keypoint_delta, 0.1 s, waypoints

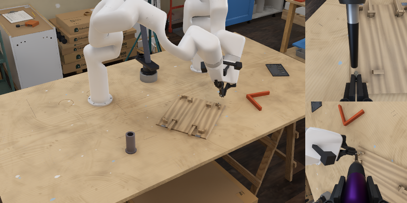R 280 742 1353, 27 82 51, -4 54 -84, 35. L 339 887 1472, -27 82 -51, -89 0 46, 2. Camera 983, 0 54 84, 100 0 0

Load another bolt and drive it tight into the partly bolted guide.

R500499500499520469501483526 L500496496504500498496500502
